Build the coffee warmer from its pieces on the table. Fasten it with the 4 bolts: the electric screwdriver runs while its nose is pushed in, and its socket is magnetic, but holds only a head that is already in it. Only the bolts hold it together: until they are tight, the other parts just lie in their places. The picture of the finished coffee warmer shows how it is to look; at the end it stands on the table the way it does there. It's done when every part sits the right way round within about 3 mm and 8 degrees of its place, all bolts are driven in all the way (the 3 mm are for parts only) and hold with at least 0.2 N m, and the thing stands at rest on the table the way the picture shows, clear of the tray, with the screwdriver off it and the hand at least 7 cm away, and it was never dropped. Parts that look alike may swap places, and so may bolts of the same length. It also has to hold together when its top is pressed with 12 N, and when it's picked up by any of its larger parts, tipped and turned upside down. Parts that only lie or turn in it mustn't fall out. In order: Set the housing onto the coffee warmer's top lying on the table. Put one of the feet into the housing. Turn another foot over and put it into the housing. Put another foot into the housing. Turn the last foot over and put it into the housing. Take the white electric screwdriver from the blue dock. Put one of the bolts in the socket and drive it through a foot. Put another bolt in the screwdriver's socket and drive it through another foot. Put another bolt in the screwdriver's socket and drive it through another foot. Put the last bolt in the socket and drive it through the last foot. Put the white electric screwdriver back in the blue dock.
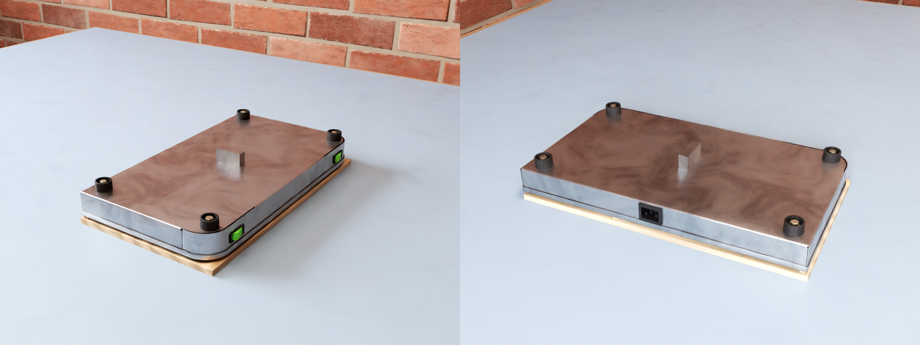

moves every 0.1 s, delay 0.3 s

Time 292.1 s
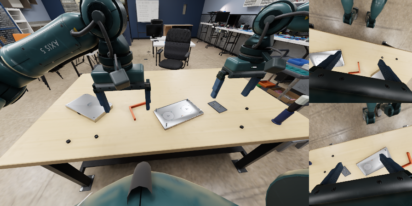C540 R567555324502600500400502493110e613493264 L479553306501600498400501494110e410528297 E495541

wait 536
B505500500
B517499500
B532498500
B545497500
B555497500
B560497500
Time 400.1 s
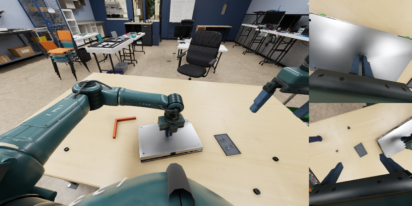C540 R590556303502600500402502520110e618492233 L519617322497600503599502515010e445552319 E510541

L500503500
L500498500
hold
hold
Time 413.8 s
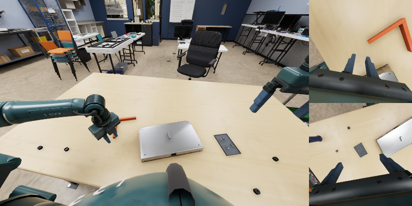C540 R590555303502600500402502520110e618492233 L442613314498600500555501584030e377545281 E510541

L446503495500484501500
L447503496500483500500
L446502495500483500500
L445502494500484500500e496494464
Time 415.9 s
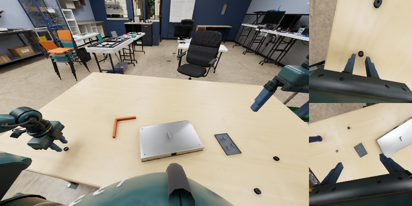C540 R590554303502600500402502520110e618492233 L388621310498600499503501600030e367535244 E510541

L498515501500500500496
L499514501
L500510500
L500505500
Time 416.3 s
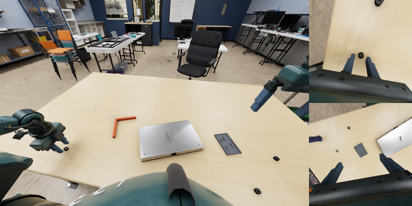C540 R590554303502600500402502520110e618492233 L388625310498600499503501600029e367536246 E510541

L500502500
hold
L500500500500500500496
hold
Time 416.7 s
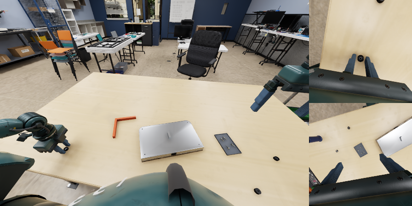C540 R590554303502600500402502520110e618492233 L388628310498600499503501600027e367536248 E510541

L500500500500500500496
L500500500500500500496
hold
L500500500500500500496
hold
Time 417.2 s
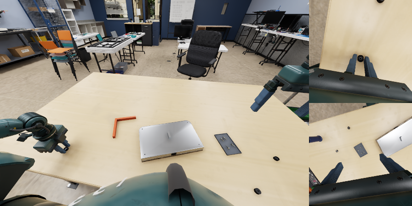C540 R590554303502600500402502520110e618492233 L388628310498600499503501600020e367536248 E510541

L500500500500500500496
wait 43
L500497500
L500491500
L502482500
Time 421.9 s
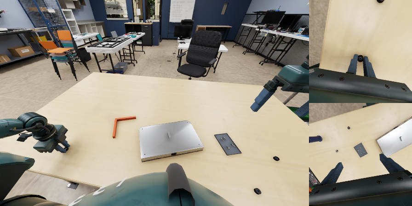C540 R590554303502600500402502520110e618492233 L388628310498600499503501600018e367536248 E510541

L504474501
L515474504499504500500
L531481508499509500500
L546490511500513500500
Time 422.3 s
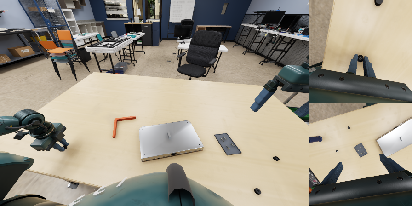C540 R590554303502600500402502520110e618492233 L389621311498600499503501600018e367535245 E510541

L552495513500514500500
L553497513500515500500
L552498512500515499500
L552498512500515499500
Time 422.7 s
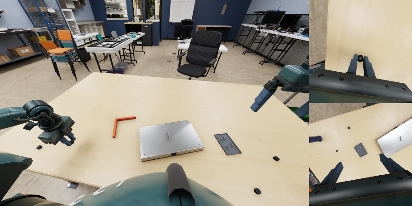C540 R590554303502600500402502520110e618492233 L406616314498600499519501598018e367538253 E510541

L553496512500515500500
L554495512500515500500e519511545
Re500500500 L553497511500515500500
L552498512500515499500e526509545
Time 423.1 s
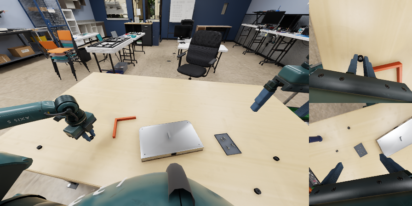C540 R590554303502600500402502520110e618492233 L431614320498600500543501590018e372544270 E510541

L552497513500515499500
L552494514501515500500
L552496511500515500500
L552496512500515500500
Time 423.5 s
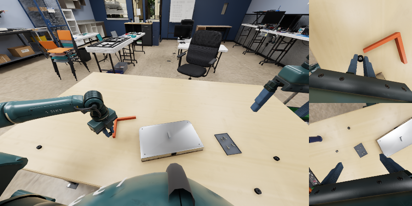C540 R590554303502600500402502520110e618492232 L453612325498600500562501579018e383547289 E510541

L553497512500515499500
L550499511500514499500
L542501510500512500500
L529505508501508500500e527501514
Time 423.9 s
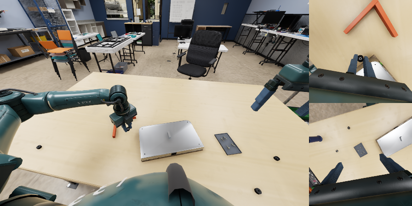C540 R590554303502600500402502520110e618492233 L475611329498600500578501563018e400551305 E510541

L514509504
L503509501
L499506500
hold
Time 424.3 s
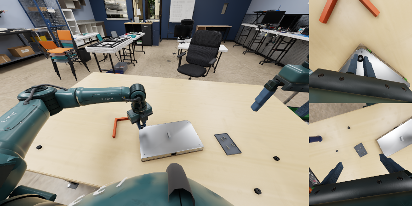C540 R590554303502600500402502520110e618492233 L486613332498600501583501555018e412552312 E510541

hold
hold
hold
hold
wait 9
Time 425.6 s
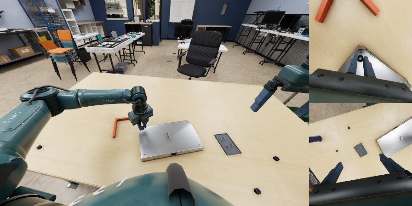C540 R590554303502600500402502520110e618492233 L485615332498600501583501556018e412553311 E510541

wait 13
L499502501
L498504503
L497504504
L498504503
L498504503
L499504502
L499504501
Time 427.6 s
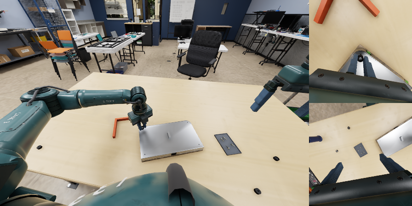C540 R590554303502600500402502520110e618492233 L485616333498600501583501556018e412554311 E510541

L500505500
L500505500
L500505500
L500504500
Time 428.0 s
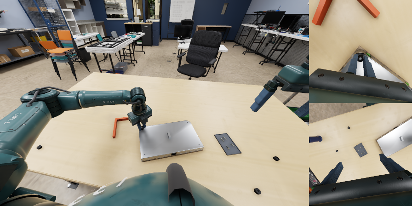C540 R590554303502600500402502520110e618492233 L484618333498600501583501556018e412554311 E510541

L500500500
hold
hold
hold
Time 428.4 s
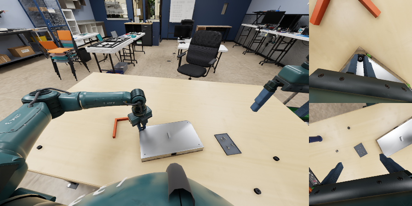C540 R590554303502600500402502520110e618492233 L484619334499600501583501556018e412555311 E510541

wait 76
L500500500500500500514
L500500500500501500508
hold
hold
hold
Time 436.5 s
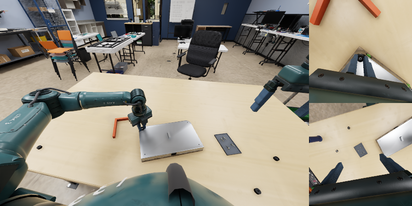C540 R590554303502600500402502520110e618492233 L484619333498600501583501555026e412555311 E510541

hold
L500499500
L500496500
L501491500
L500483500
L500477501
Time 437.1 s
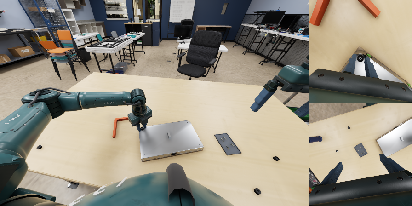C540 R590554303502600500402502520110e618492233 L484618333498600501584501555026e412555311 E510541

L500480501
L500487500
L500493499
hold
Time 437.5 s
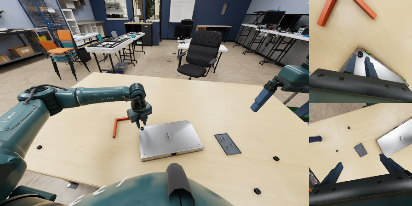C540 R590554303502600500402502520110e618492233 L484610334498600501584501555026e411551311 E510541

L500500500
hold
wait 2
R502499498500502500500
R505499496500505500500
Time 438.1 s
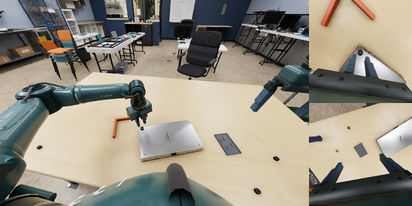C540 R590554303502600500402502520110e618492233 L484609333498600501584501555026e411551311 E510541

R508498494500508500500e500498490
R510497491501511500500
R512496488501515500500e500497482
R515497486501518501500e500497480
R516497484501520501500
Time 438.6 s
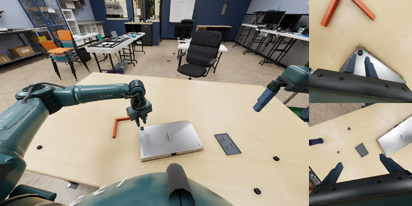C540 R593553301502600500405501530110e619492229 L484609333498600501584501555026e411551311 E510541

R516497481500522502500e500502474
R516498479500524503500e499502472
R515499478501526505500e500504470
R513501477501527506500
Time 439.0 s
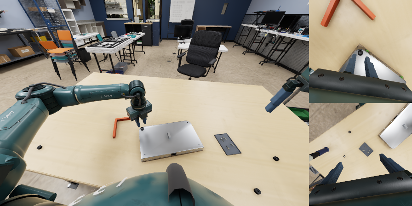C540 R599553295500600501415500553110e619492219 L484609333498600501584501555026e411551311 E510541

R511504477500527507500
R508505477499527508500
R504506478499527509500e500514472
R501508480499526510500e501517473
